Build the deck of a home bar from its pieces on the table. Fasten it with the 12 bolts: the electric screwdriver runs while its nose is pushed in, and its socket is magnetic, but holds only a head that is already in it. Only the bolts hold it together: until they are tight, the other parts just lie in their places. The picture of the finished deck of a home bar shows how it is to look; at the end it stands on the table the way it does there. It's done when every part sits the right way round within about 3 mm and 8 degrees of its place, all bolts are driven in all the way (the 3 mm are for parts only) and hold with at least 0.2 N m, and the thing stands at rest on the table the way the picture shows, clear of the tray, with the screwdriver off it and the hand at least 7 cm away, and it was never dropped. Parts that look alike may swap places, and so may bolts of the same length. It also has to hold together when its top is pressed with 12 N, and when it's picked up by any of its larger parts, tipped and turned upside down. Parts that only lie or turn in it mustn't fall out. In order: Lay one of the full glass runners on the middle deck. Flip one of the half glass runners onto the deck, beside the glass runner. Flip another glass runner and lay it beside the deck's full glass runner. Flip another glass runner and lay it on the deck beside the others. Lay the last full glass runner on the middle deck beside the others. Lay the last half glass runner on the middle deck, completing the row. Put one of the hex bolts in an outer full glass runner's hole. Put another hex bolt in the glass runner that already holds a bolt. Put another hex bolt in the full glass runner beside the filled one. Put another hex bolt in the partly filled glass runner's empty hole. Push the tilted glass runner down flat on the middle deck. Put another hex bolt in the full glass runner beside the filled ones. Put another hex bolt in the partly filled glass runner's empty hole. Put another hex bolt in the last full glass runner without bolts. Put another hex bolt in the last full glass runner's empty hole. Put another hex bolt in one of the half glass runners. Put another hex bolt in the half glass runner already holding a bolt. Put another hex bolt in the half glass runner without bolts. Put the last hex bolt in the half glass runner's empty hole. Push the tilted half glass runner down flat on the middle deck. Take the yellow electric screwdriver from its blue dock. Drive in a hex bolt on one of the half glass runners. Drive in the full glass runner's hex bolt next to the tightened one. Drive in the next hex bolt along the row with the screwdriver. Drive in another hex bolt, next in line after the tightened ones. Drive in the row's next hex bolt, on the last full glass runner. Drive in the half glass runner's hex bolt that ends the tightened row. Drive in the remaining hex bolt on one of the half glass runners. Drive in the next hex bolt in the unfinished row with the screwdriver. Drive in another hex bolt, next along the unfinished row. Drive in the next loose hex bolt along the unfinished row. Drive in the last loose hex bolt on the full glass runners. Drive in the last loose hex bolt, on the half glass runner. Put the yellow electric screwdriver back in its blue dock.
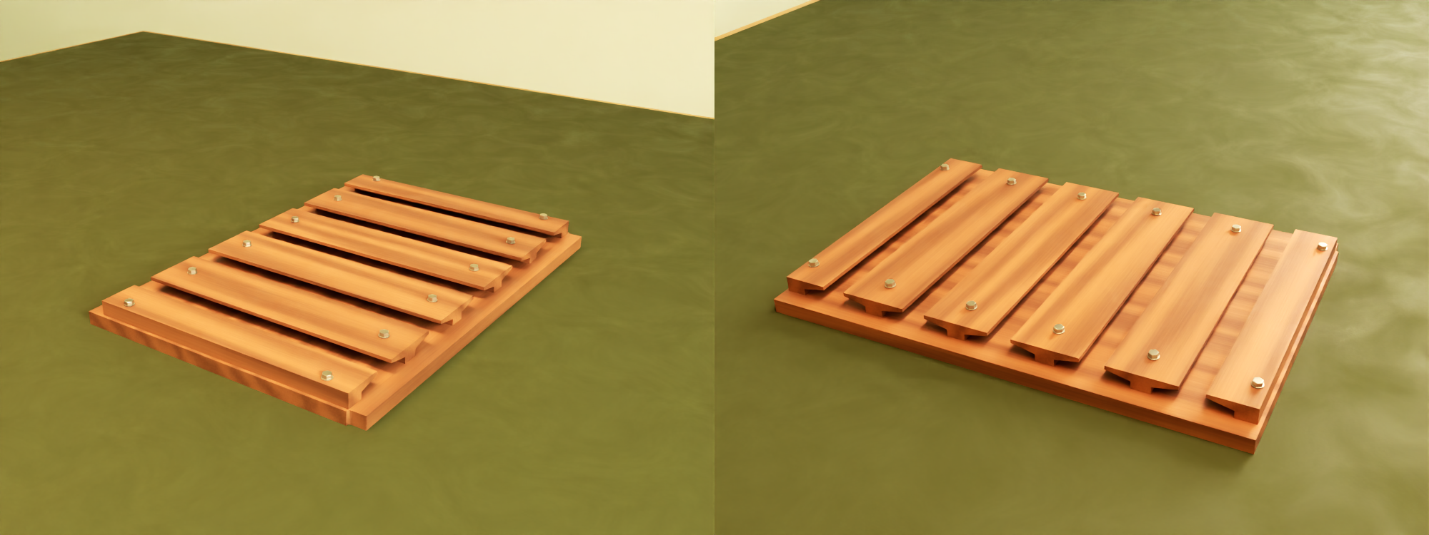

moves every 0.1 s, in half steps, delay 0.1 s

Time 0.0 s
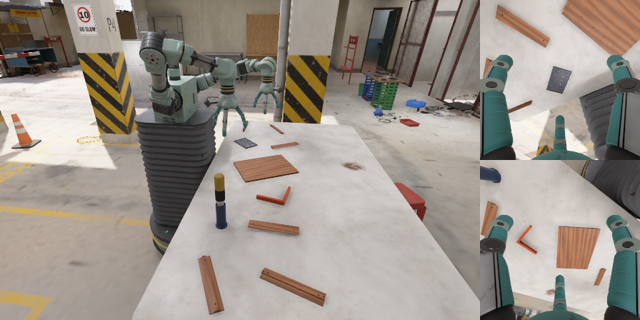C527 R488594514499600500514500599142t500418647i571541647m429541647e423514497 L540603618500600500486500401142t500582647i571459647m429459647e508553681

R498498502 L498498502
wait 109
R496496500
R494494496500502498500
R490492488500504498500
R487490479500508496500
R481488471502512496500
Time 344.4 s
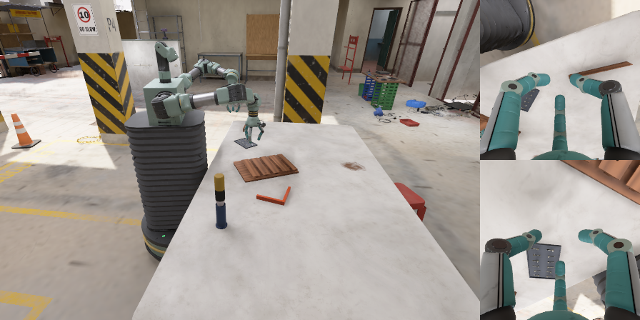C527 R521650615500600500402500482063t500460647i534520646m466520646e496567554 L490630703500600500494500600036t500526647i522487646m478487647e435559746

B516574483
B516574483
B516573483
B516572483
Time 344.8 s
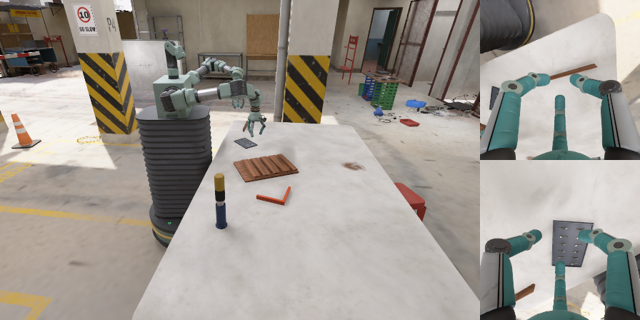C527 R526650640500600500401500486063t500460647i534520646m466520646e498567579 L499630728500600499498501600036t500526647i522487646m478487647e446559774

B515571484
B514570484
B514568484
B514566485
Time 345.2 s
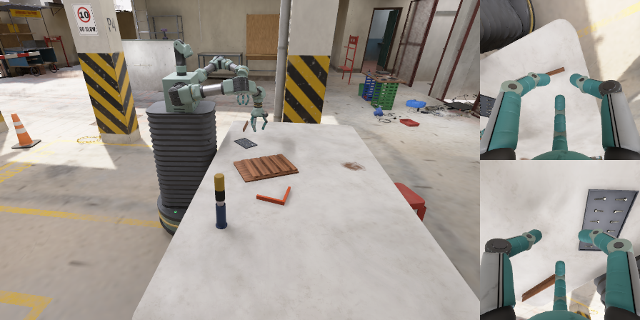C527 R532650663500600500400500491063t500460647i534520646m466520646e501567603 L508630752500600499503501600036t500526647i522487646m478487647e458559800

B514563486
B514561486
B513558486
B511555487
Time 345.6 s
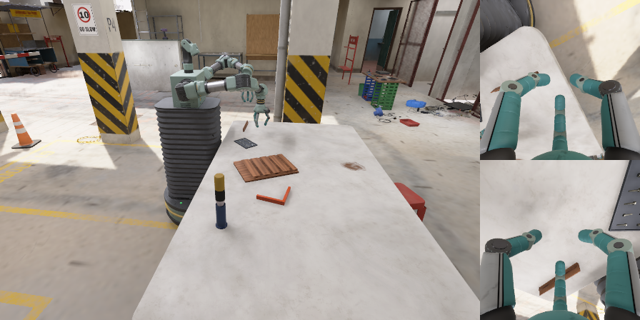C527 R538650683500600500400500495063t500460647i534520646m466520646e504567625 L518630774500600499507501600036t500526647i522487646m478487647e470559824

B510551488
B510547489
B509543490
B508539491
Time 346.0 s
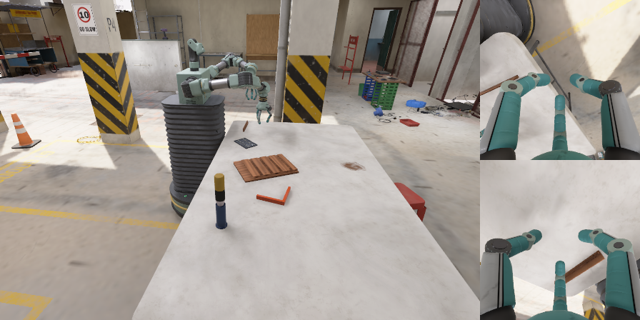C527 R543650699500600500400500499063t500460647i534520646m466520646e508567642 L527630791500600499511501599036t500526647i522487646m478487647e480559842

B507534492
B507529493
B505525495
B504520496
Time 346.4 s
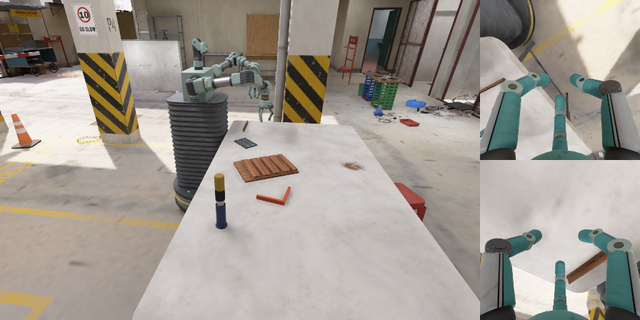C527 R547650710500600500400500501063t500460647i534520646m466520646e511567654 L533630802500600499513501599036t500526647i522487646m478487647e488559855

B503515497
B502510497
hold
hold
